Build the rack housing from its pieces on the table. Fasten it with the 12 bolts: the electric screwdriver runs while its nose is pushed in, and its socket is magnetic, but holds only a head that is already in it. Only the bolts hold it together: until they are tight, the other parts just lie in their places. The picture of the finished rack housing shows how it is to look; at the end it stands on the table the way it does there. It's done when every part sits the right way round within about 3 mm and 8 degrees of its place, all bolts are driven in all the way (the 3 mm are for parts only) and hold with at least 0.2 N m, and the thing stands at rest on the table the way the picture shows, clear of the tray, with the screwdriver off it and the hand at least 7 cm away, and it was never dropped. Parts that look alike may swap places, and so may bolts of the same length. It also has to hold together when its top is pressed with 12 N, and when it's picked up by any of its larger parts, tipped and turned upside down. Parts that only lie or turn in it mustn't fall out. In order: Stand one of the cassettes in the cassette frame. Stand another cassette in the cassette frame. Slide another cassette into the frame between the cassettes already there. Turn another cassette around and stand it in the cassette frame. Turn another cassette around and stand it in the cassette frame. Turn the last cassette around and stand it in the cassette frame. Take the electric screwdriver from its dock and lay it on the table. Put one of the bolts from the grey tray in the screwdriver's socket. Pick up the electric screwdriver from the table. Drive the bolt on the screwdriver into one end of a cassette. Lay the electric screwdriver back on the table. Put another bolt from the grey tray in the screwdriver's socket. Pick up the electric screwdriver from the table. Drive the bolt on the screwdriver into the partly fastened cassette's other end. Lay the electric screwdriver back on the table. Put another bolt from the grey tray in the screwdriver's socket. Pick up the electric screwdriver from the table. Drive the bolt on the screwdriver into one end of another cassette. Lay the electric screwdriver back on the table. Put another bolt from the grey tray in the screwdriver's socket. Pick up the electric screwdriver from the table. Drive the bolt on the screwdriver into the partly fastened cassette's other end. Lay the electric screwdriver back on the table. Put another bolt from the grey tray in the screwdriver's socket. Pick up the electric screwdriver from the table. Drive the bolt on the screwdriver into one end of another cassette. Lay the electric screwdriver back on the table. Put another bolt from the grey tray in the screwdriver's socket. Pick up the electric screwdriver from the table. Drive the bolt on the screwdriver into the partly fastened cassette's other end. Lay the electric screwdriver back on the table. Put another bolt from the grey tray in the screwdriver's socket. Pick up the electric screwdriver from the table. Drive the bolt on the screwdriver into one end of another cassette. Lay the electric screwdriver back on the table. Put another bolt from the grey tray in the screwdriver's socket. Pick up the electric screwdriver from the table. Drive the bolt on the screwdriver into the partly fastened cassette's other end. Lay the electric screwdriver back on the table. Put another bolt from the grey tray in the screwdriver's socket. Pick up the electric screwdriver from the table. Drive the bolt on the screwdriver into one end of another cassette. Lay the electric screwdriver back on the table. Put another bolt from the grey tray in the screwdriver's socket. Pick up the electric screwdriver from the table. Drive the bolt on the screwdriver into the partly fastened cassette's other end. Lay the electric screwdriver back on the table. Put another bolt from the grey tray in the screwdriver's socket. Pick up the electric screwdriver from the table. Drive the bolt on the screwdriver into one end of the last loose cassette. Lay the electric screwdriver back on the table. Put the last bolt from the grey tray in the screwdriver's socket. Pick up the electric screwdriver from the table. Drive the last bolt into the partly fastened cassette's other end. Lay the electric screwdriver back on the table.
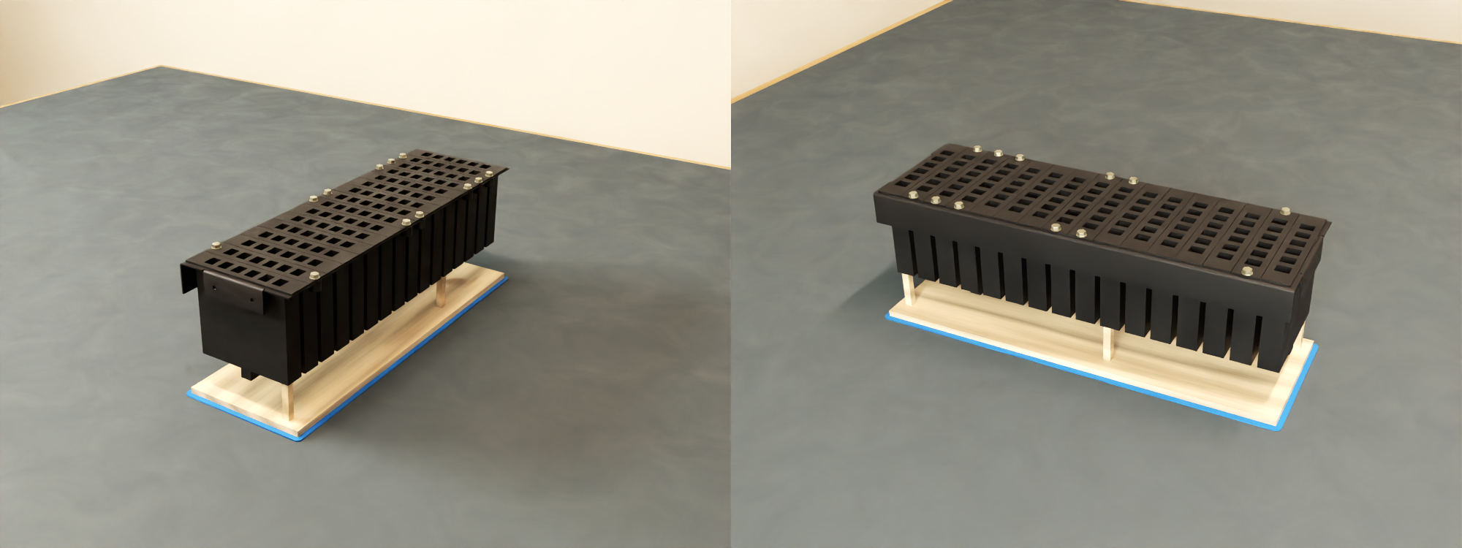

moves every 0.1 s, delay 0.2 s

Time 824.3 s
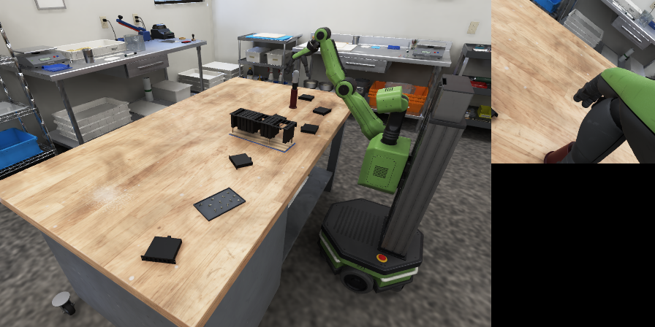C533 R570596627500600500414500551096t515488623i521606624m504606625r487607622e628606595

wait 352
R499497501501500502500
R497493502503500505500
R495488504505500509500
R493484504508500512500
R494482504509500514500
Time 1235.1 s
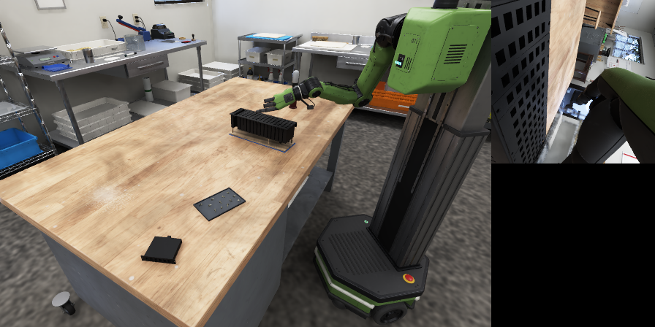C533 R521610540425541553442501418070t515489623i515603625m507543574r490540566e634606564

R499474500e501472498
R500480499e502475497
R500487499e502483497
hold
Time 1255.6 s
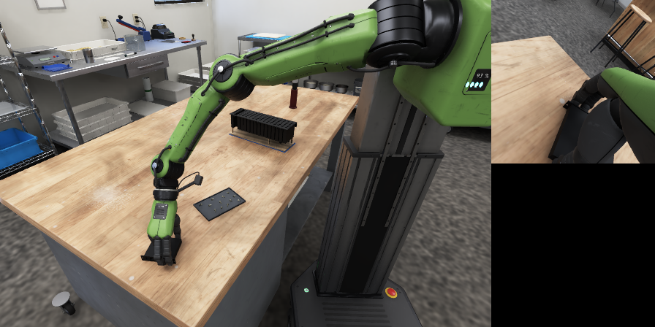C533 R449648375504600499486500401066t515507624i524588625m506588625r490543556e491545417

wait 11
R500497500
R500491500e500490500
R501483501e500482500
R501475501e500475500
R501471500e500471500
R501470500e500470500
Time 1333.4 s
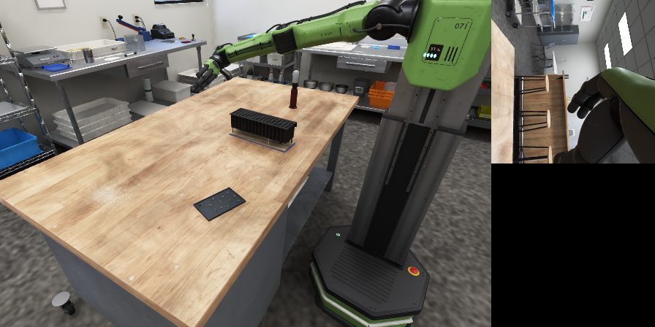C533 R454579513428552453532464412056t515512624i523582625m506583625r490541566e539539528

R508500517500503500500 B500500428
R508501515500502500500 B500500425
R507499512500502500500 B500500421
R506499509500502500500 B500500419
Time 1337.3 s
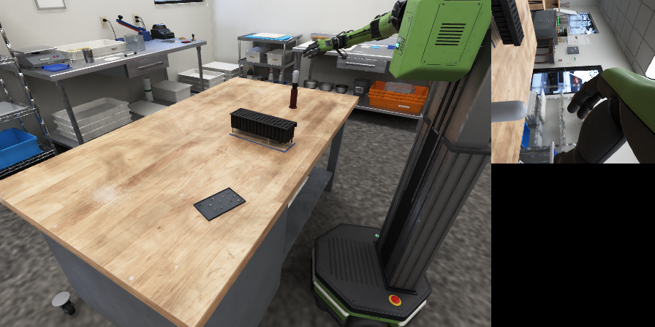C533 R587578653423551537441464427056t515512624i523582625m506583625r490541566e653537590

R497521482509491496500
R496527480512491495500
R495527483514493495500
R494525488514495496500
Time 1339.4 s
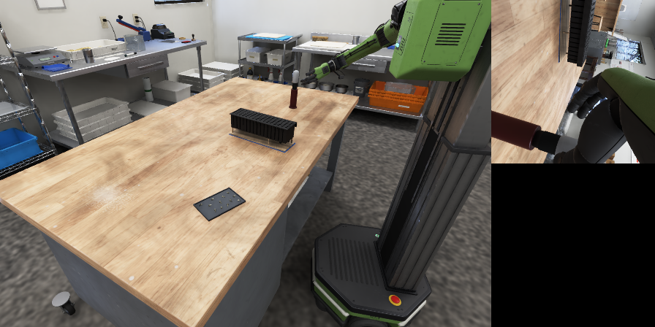C533 R585609638425547546448500415056t515512624i523582625m506583625r490541566e661543586

R483500504500507500500
R482500505500509500500
R483499506500510500500
R485499507500510500500
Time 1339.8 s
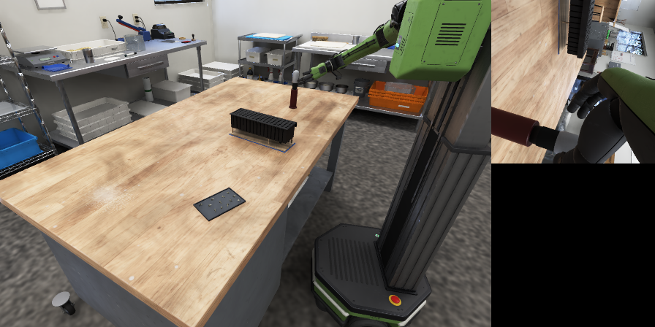C533 R580609640428547551442500419056t515512624i523582625m506583625r490541566e661544586

R487500507500509500500
R489501507500509500500
R491501507500508500500
R494500505500506500500
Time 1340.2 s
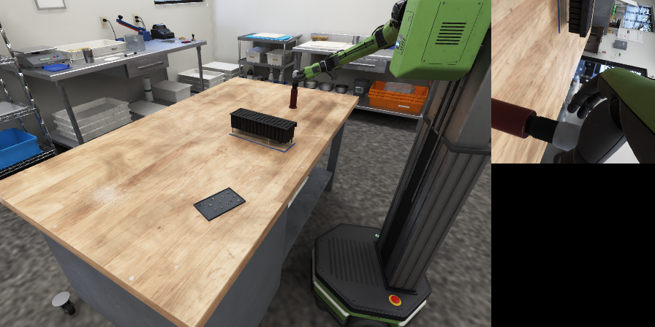C533 R573609643436547561431500428056t515512624i523582625m506583625r490541566e660546586

R496500503500504500500
hold
R499500501500501500500r501499501
hold
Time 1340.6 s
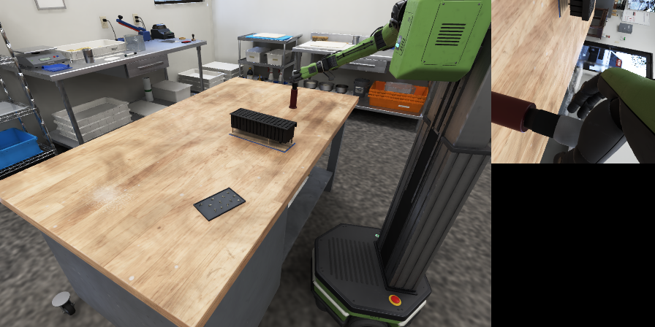C533 R571609646443547567424500435056t515512624i523582625m506583625r490541565e659547586

hold
hold
Rt500505500i500495500m500495500
hold
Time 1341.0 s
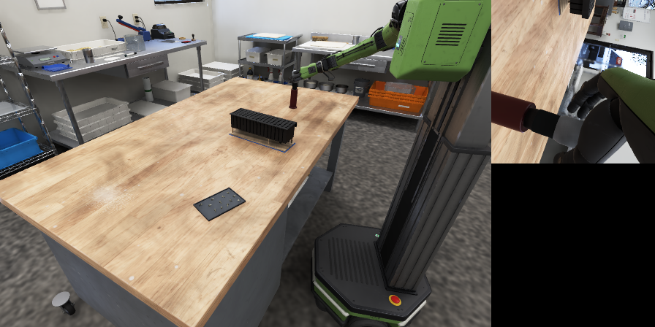C533 R571609646443547568423500436056t515512624i523582625m506583625r491540565e659548585

Rt500505500i500495500m500495500r499501501
Rt500504500i500495500m500495500
Rt500504500i500495500m500495500
Rt500504500i500495500m500495500r500500501
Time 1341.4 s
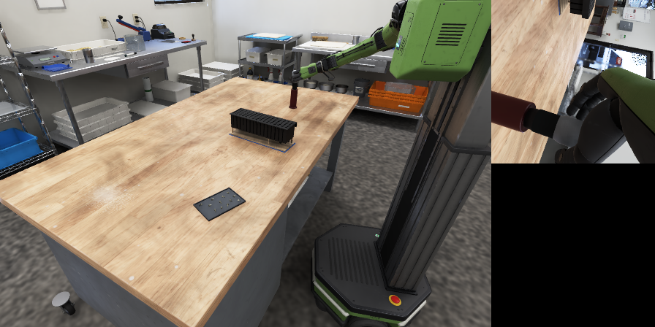C533 R571609646443546568423500436046t515517624i523577625m506577625r490540565e659548585

Rt500504500i500495500m500495500
Rt500504500i500495500m500496500
Rt500504500i500495500m500496500
Rt500505500i500495500m500496500
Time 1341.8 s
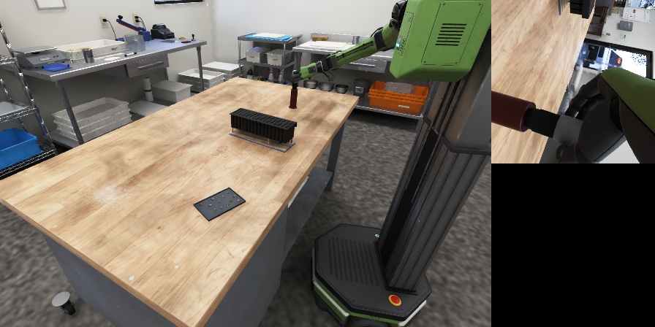C533 R571609646443546568423500436034t515521624i523570625m506571625r490540565e659548585

Rt500499500i501500500m500496500
Rt500499500i500501500m500495501
Rt500505499i500497499m500499500
Rt500510498i499494499m500498498r500500499
Rt501513497i499493498m500497497r500500497
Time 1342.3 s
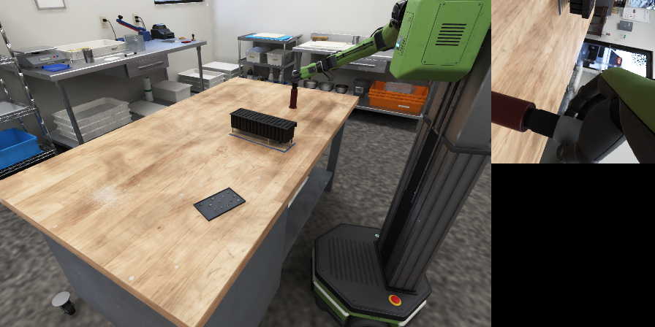C533 R571609646443547568424500436031t515521625i524569626m506567626r490540565e659548585

Rt501512498i499494499m500496498
Rt502519495i499490497m500493497r500500497
Rt503529491i498486496m499489496r500500497
Ri498485496m499488496
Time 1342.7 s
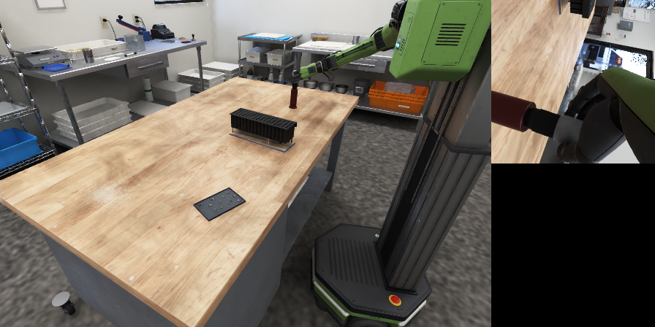C533 R571609646443547568423500436028t515523624i524567625m506566624r490541562e659548585

Rr500501497
Rt503528491
Rr500501498
Rr500501498
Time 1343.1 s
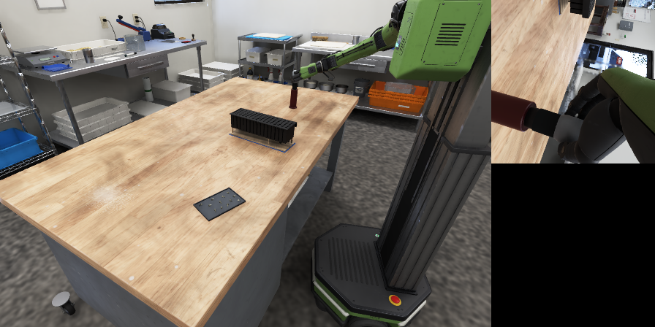C533 R571609646443547568423500436026t515525624i524567625m506565625r490541559e659547586

R500498500i498484495
R500494500r500501499
R500488499
R500480499t502528491
R500474498m500489496e500476500
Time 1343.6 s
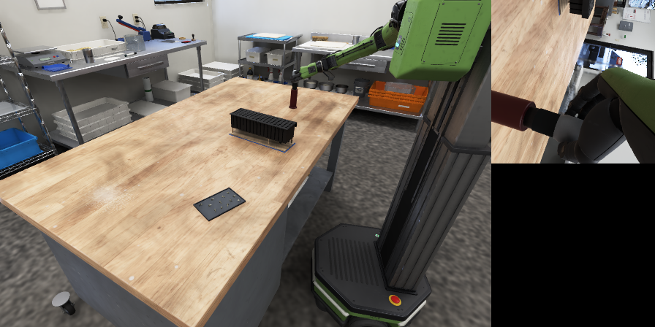C533 R571608646443547567424500436026t515525624i524567626m506565625r490543556e659546586

R500469499e500471500
R500467499e500468499
R501466499e501467498
R502466497e502467497
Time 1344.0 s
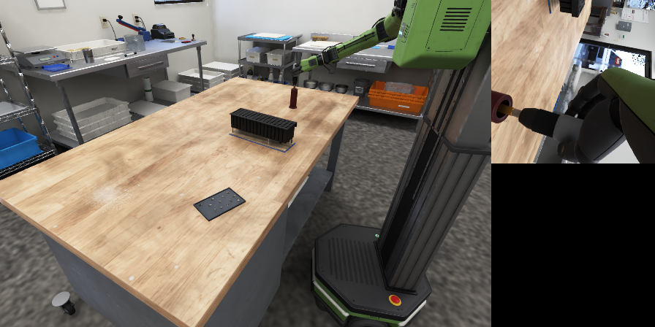C533 R570598646443547567424500435026t515525624i524567626m506565625r490543556e659536586

R502467497e502468495
R503471496e503472494
R503476496e503477493
R503483496m500490496e504483493
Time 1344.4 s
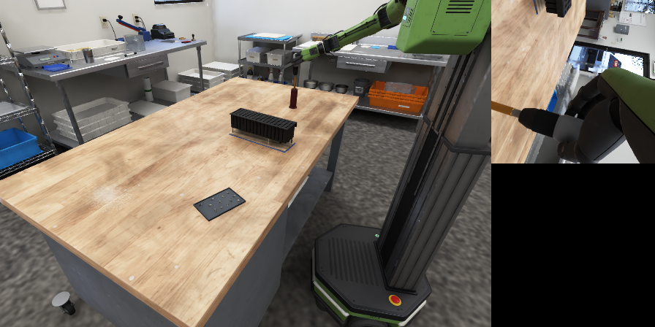C533 R570585647442549565425500433026t515525624i524567626m506565625r490543556e658523587

R503490496e503491493
hold
hold
hold
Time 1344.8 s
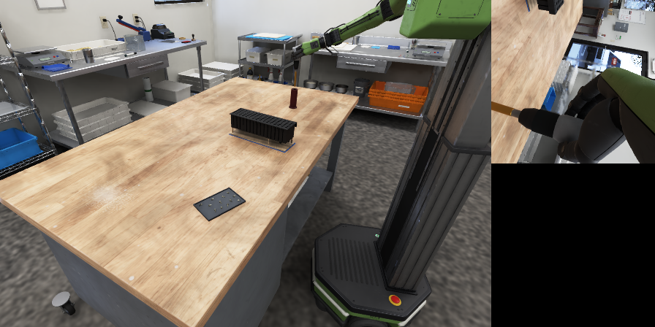C533 R570578646443547567424500435026t515525624i524567626m507565625r490543556e659516586

hold
hold
hold
hold
